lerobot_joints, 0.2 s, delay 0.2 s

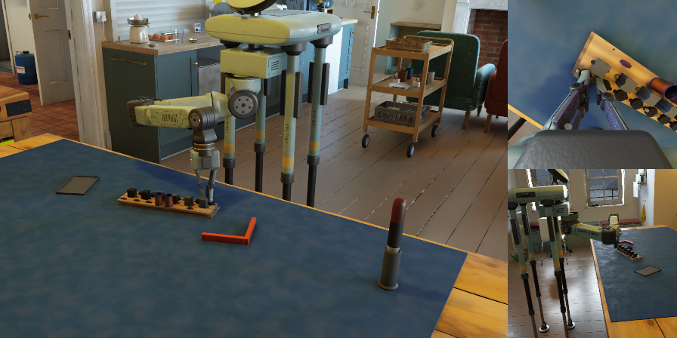R joints 52 84 -82 132 -92 94 -147, 587 106 42, 7 8 -99, 73 -68 0, 9. Torso joints 599. Base. Camera 1727 980 707, -79 -49 -37, -53 85 2
{"j1.pos": 51.5, "j2.pos": 84.4, "j3.pos": -82.4, "j4.pos": 132.4, "j5.pos": -92.3, "j6.pos": 93.9, "j7.pos": -146.8, "grip.pos": 7, "t1.pos": 599.3, "forward.pos": 0.0, "left.pos": 0.0, "turn_left.pos": 0.0}

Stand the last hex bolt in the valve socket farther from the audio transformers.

{"j1.pos": 51.4, "j2.pos": 84.8, "j3.pos": -81.6, "j4.pos": 132.3, "j5.pos": -91.3, "j6.pos": 94.3, "j7.pos": -146.8, "grip.pos": 8, "t1.pos": 599.3, "forward.pos": 0.0, "left.pos": 0.2, "turn_left.pos": 0.0}
